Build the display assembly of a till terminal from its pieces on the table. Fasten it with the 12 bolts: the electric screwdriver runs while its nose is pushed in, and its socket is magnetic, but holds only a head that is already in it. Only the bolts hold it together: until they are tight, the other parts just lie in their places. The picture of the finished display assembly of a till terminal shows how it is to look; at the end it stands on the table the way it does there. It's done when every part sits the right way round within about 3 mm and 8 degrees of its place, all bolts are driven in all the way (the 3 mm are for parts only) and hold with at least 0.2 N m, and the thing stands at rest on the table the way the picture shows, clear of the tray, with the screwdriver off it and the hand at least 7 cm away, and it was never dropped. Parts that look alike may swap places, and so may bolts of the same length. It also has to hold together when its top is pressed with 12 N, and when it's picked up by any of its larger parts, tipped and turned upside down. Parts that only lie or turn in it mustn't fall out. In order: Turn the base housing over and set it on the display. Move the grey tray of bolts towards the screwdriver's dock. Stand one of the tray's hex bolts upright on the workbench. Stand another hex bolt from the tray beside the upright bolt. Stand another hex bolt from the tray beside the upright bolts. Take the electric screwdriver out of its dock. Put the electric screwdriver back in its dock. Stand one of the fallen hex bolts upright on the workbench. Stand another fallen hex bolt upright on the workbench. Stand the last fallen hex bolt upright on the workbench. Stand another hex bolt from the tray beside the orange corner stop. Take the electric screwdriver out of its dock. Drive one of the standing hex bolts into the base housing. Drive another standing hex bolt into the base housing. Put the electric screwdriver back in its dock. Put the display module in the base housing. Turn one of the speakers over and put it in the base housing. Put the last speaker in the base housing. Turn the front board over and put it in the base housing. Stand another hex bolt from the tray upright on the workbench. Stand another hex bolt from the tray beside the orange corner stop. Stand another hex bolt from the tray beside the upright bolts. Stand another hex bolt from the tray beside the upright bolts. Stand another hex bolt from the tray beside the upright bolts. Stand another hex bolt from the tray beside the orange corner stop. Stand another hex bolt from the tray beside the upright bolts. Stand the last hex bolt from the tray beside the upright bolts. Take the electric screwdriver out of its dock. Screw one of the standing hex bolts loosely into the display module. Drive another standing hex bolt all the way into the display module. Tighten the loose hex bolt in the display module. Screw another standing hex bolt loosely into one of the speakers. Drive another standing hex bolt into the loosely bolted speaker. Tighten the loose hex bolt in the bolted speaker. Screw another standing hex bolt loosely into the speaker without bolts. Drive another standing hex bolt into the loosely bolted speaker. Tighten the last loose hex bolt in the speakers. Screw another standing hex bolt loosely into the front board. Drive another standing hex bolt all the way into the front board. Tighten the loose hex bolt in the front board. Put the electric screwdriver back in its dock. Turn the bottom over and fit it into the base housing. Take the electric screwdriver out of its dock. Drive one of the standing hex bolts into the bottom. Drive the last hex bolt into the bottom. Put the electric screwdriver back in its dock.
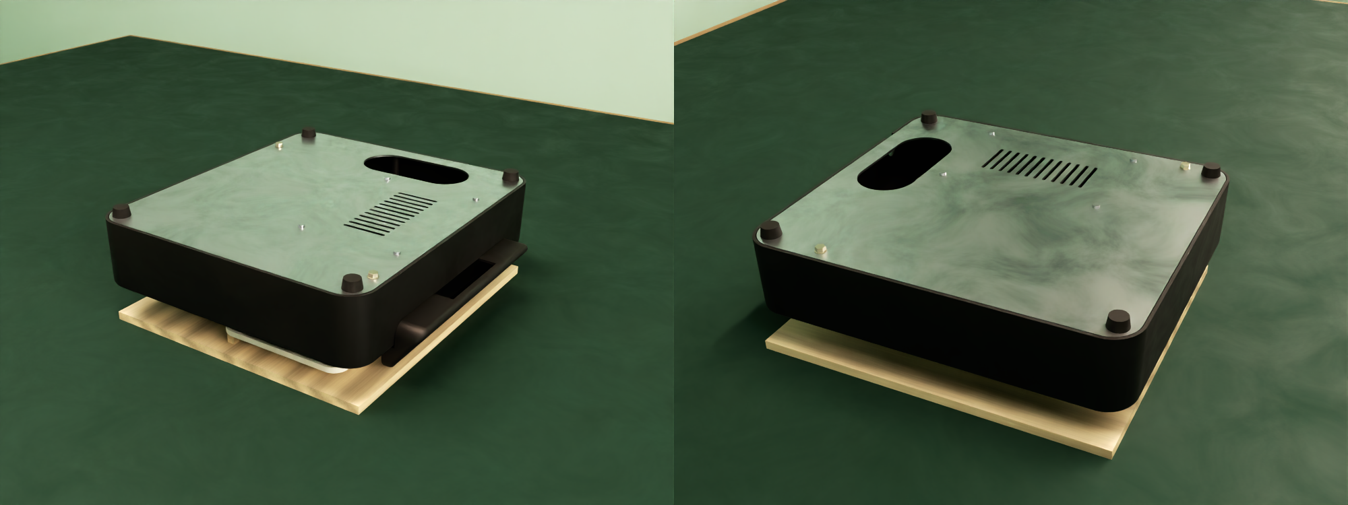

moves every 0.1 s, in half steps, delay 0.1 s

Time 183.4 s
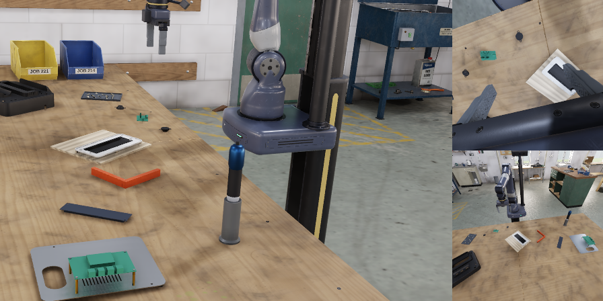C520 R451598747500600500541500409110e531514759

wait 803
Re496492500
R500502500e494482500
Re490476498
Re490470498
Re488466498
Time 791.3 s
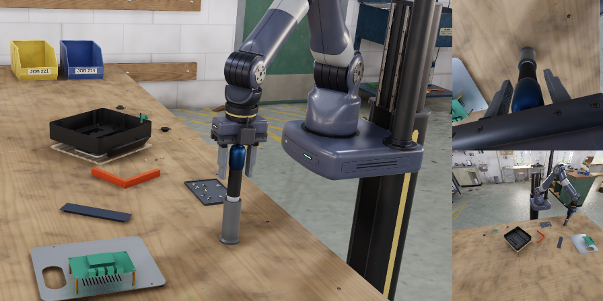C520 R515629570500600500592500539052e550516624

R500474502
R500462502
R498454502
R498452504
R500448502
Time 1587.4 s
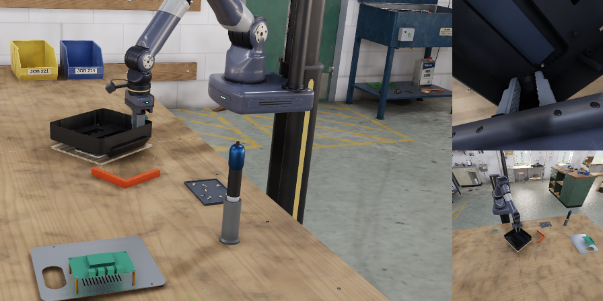C520 R443658714500600501451500587027e476531752

hold
R502500500
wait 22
R500500502
hold
hold
R500500504
hold
R502500502
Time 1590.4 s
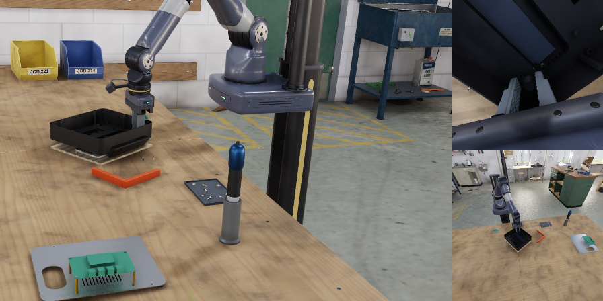C520 R443658714500600501451500587027e476531752

R500500500
R500500498
R500502500
hold
hold
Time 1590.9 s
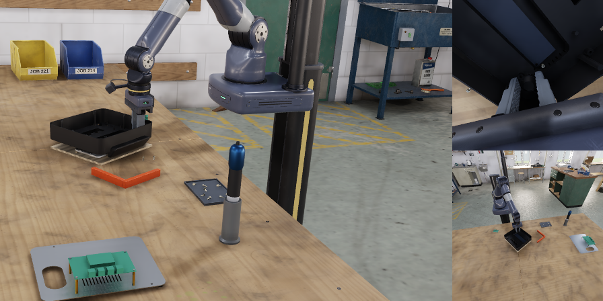C520 R443658714500600501451499587027e476531752

hold
R502498504
hold
hold
hold
hold
R502498502
hold
hold
hold
hold
hold
hold
hold
hold
hold
hold
hold
hold
hold
hold
hold
hold
R502500502
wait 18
R500500502500500500515
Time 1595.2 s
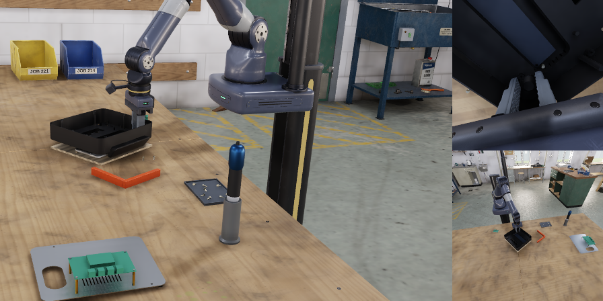C520 R443658714500600501451500587027e476532751

R500500502500500500504
hold
R500498502
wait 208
R502496502
R502490502
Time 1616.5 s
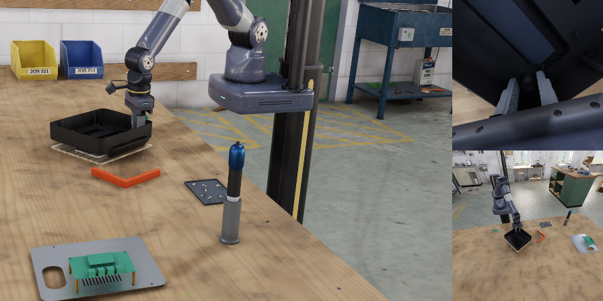C520 R443659714500600501451499587031e476532751

R502480502
R502466504
R502454504
R500444506500502498500
R500440510502510498500
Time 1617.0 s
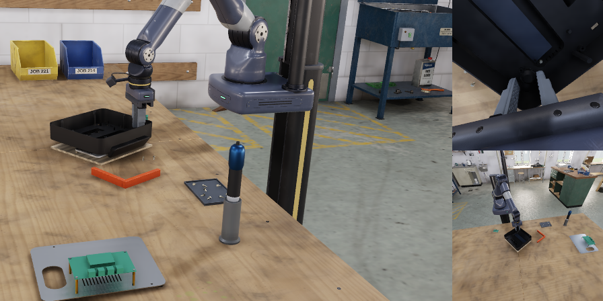C520 R443652714500600501451500587031e479527754

R496448518504522496500
R493462528508534494504
R491478538510546494500
R493492546512554494500
R493500552514558492500
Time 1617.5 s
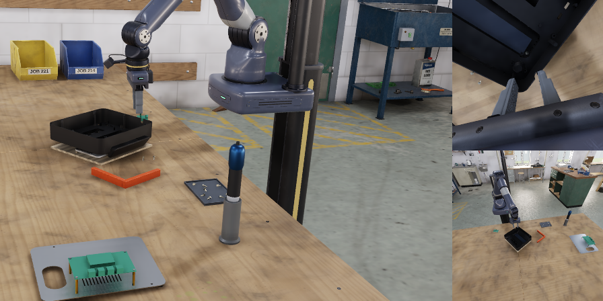C520 R442640718504600504470497595035e480521760

R493500554514560494500
R491498552514560494500
R491496548516558494500
R493498546518558496500
R495498546518558496500
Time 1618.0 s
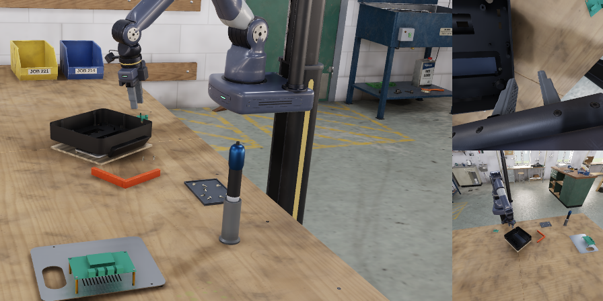C520 R440640732515598512524485596035e475522764

R493496546518558496500
R491494546520558496505
R491496548520558496500
R491498548522558499500
R491496546522556499500
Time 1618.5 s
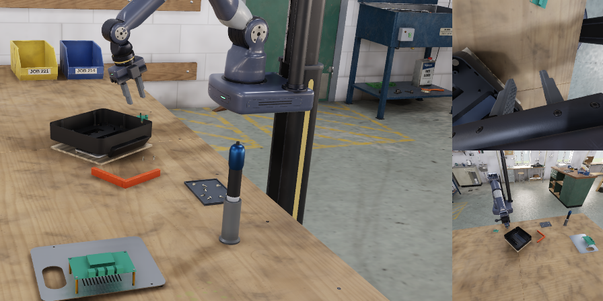C520 R437639746528594518573467559040e470524769

R491496546522556499500
R493498548524556497500
R495500548526554497500
R495500546526554499500
R493498546526556499500
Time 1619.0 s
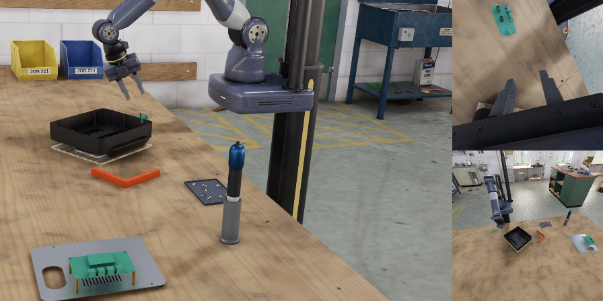C520 R435639758541589520590457505040e464526774

R493496546528554497500
R493496546528552497504
R493498544530552497500
R493498544530554497500
R493498542530552497500
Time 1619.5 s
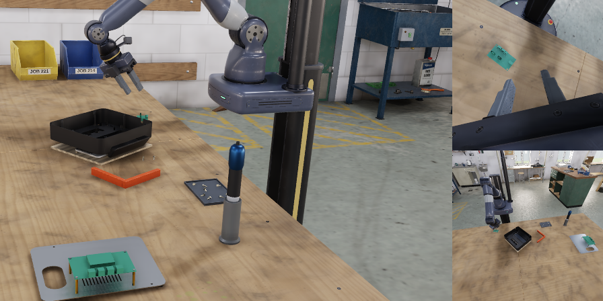C520 R433638770553582518577462449044e457530781

R493498542532552497500
R491498540534550497500
R489500538534550495500
R491502538532548495500
R495512538528542495500
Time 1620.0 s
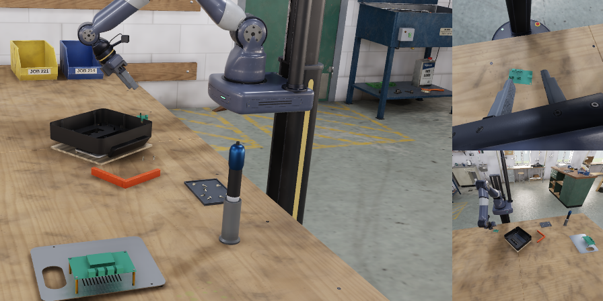C520 R430638781565575513539482410044e451535788

R499532530524532497500
R503552522516522498500
R508568514508512500500
R512572510
R520564504
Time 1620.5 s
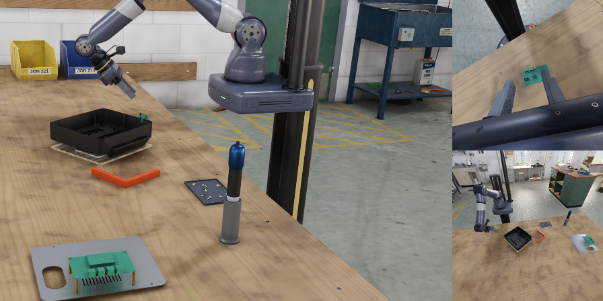C520 R430649789570571508512500401044e444545793

R524548503
R522532503
R514516502500500500500
R508506500
R502500500
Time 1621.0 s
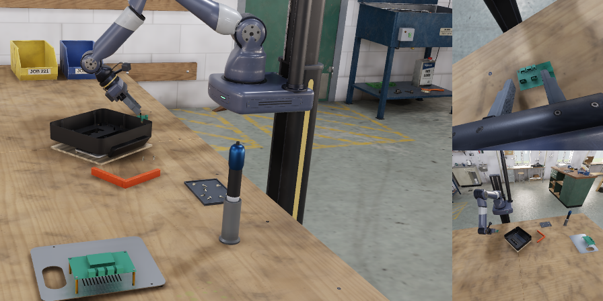C520 R435661789570571509512500401044e442551792

hold
hold
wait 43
R502498500500500500503
R506502500
R508506502500498500494
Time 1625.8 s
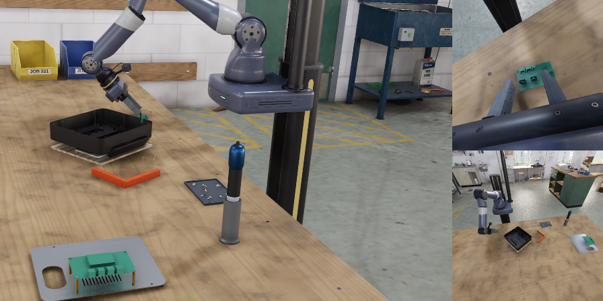C520 R435661789570571509512500401047e442551792

R510508502
R510506502
R510506504
R508506504
R506504502500498502500
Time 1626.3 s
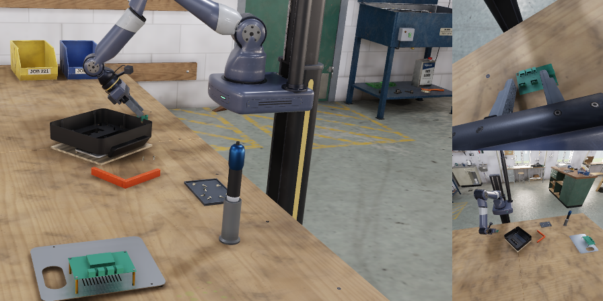C520 R437663790570571509513500401041e441551792

R502504500
R500504500500500500500
R502506500
R502506500
R502498502
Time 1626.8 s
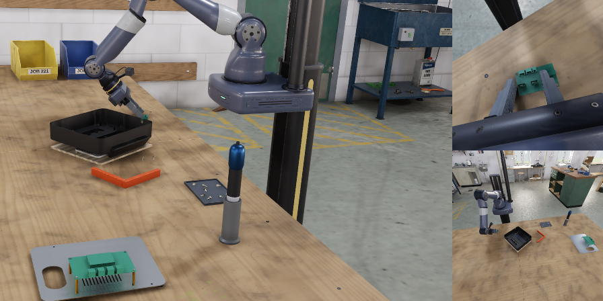C520 R437665790570571510514500401041e441552792

hold
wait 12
R502498500
hold
hold
hold
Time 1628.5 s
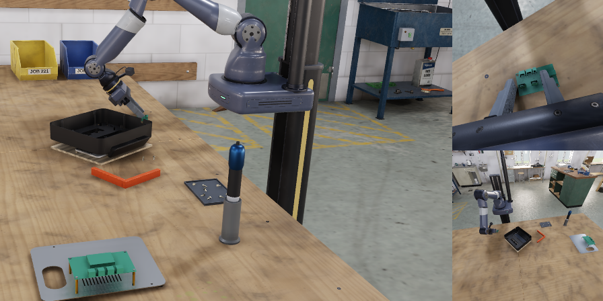C520 R437665790570571510514500401041e441552792

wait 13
R500498500500500500495
hold
hold
R502498502500500500495
hold
R502498500500500500495
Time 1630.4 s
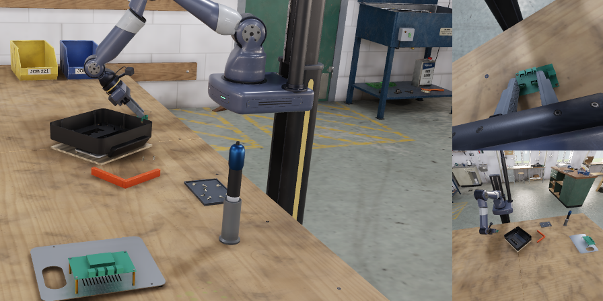C520 R437664790570571510514500401031e441552792

R502500500
hold
hold
R502500502500500500495
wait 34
R502496500
R502492502
R502486502
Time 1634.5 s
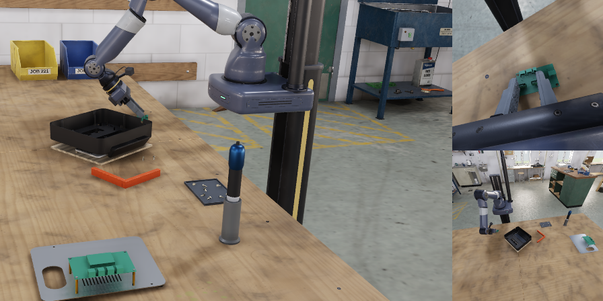C520 R437664790570571510514500401029e441552792

R500478500498500502500
R500476498492496502500
R498480496482492500500
R494486494474490501500
R494490494464486503500
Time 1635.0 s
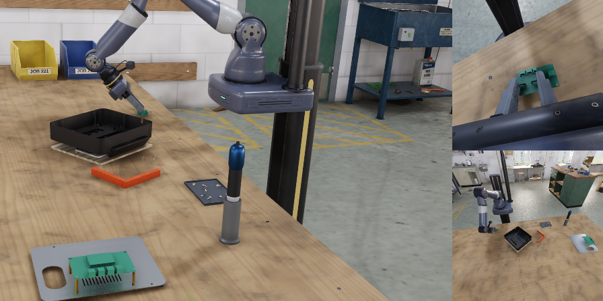C520 R437660790569572508516496401029e443547793

R494494492458484505500
R492496490456482507500
R492498488456480507500
R492498490456480509500
R492496490458480513500
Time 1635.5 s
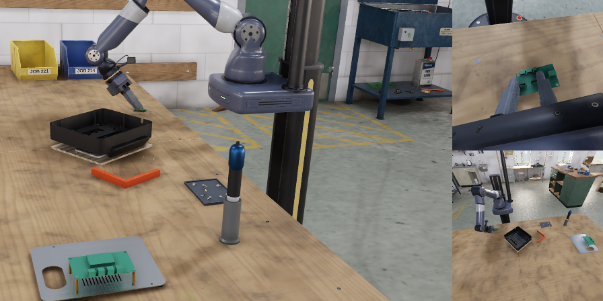C520 R435658787566574492531463413029e444545798

R492496488458480515500
R492498488458480515500
R492498490458480517500
R492498492460480519500
R492496492461480521500
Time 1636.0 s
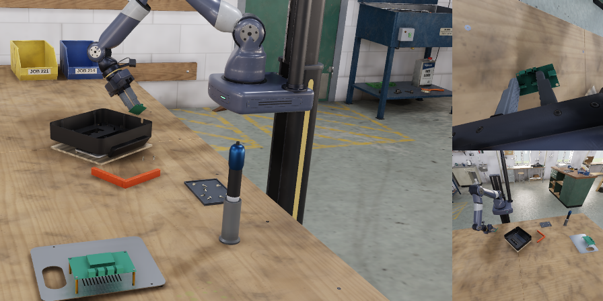C520 R432658783559575471555436446029e444543802

R490496490461478523500
R490496490463478523500
R490498490463480525500
R490498490463480527500
R488498492465480527500
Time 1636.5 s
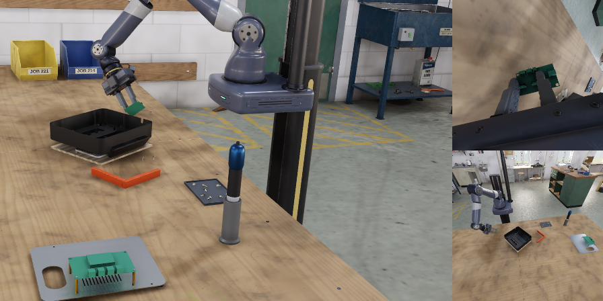C520 R429657781550574456576438483029e445542807

R486496490467480529500
R488496490469478531500
R488496490469478533500
R488496492471480535500
R490496492473482535500
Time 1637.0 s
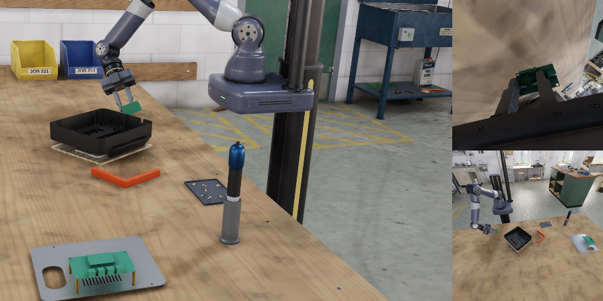C520 R425657778540571442591462516029e445542810

R492496492475482533500
R490500492479482532500
R492508494483486526500
R496514496490492516500
R498516500496496508500
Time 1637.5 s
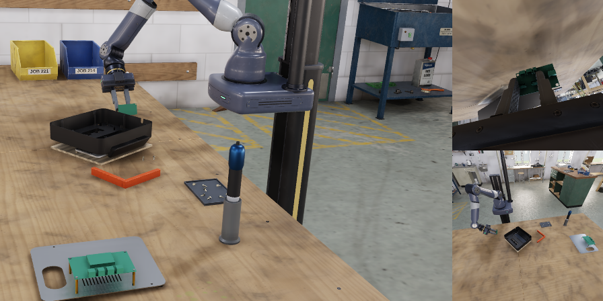C520 R422657776530568433593494535029e445542812

R500514502498498504500
R500508502
hold
R502500500
hold
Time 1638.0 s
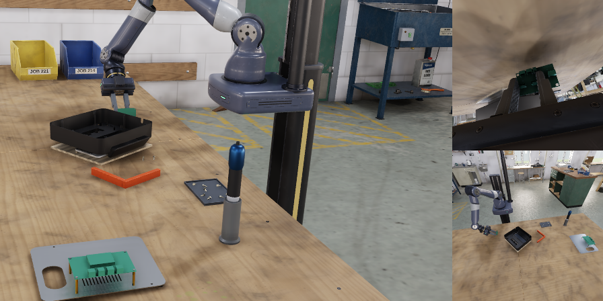C520 R422660776528568432592500538029e443545813

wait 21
R502504500
R502508500
R502508500
R502506500
R502504500
